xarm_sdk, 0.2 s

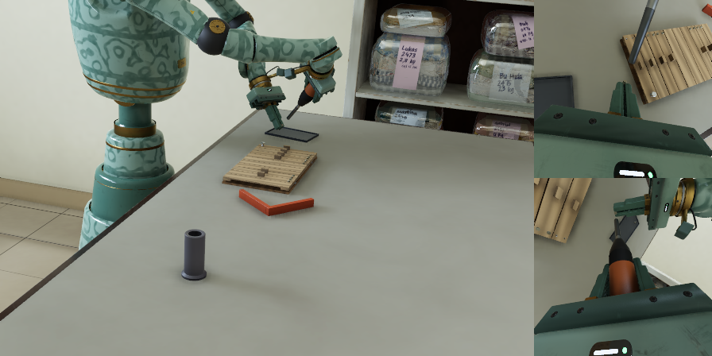R 527 51 191, -24 69 -68, -66 40 64, 37. L 422 101 69, 56 -39 -73, -51 -86 6, 2. Base. Camera 902 -1881 643, -23 91 -34, 96 27 6
right.set_servo_cartesian([526.8, 51.1, 190.9, 136.9, 20.7, -139.7])
right.set_gripper_position(286)
left.set_servo_cartesian([422.4, 101.2, 68.5, 175.4, -42.5, -27.8])
left.set_gripper_position(16)
base.move(0.0, 0.0, 0.0)

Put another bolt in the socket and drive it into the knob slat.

right.set_servo_cartesian([516.7, 64.4, 181.0, 133.8, 19.7, -141.3])
right.set_gripper_position(1)
left.set_servo_cartesian([411.8, 111.6, 67.9, 179.2, -43.6, -30.4])
left.set_gripper_position(33)
